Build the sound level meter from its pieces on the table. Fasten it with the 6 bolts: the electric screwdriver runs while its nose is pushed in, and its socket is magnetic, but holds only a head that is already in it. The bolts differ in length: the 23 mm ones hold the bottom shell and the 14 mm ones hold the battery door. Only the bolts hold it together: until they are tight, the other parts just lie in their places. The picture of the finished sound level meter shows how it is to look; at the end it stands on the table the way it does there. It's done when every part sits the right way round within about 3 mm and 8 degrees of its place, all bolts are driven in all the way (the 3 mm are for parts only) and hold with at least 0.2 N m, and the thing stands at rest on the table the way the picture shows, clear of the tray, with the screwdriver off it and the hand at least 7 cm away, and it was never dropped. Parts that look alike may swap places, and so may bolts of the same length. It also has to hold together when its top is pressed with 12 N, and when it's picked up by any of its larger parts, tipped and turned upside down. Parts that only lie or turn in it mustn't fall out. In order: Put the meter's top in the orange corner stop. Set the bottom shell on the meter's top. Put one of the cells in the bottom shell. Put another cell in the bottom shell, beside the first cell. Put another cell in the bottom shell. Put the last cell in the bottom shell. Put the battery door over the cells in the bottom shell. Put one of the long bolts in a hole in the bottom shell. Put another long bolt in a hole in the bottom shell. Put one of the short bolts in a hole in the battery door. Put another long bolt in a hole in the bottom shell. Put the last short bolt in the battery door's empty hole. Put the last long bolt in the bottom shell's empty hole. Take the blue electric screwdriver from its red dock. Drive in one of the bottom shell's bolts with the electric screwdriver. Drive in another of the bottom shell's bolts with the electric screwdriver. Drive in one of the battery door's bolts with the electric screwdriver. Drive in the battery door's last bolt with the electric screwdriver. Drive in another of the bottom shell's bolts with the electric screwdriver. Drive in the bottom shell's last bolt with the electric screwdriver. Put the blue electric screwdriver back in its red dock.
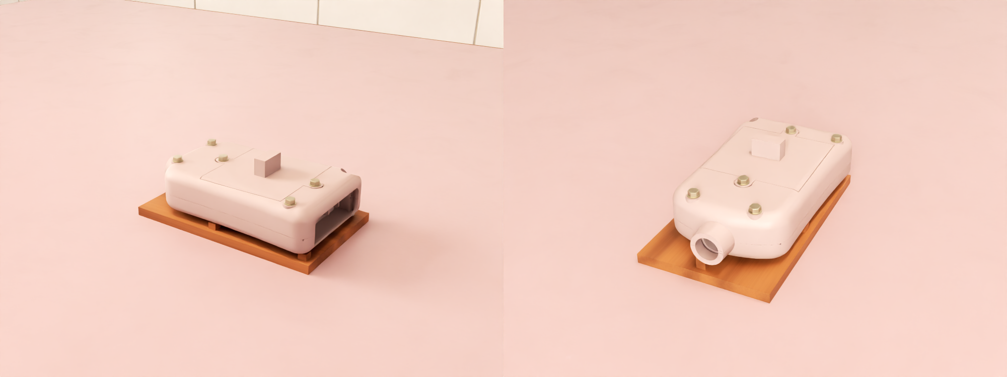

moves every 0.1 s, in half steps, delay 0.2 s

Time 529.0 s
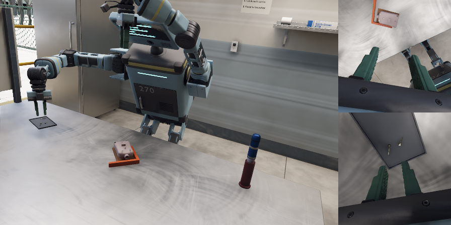C520 R339634558505599490589500545025e348568639 L456529511499600500461500592052e521511533

R493536513505518503500
R497532505
R498524502500502500500
hold
R500504500
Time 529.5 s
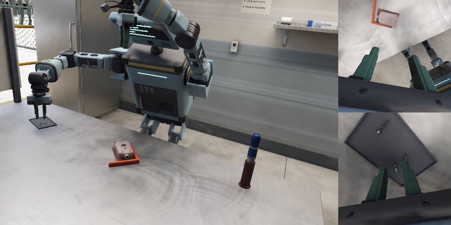C520 R336642562501600495597500526025e348569639 L456529511499600500461500592052e521511533

hold
R500500500
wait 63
R500500500500500500494
R500504500
R500510498500500500492
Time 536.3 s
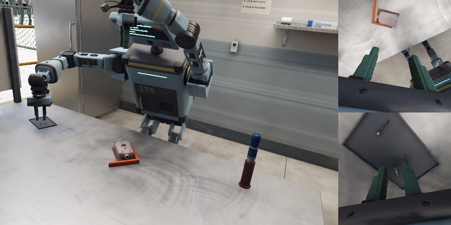C520 R336643562501600494597500526019e348569639 L456529511499600500461500592052e521511533

R500514498
R500518498500502500500
R500518498
R500514498
R500510500
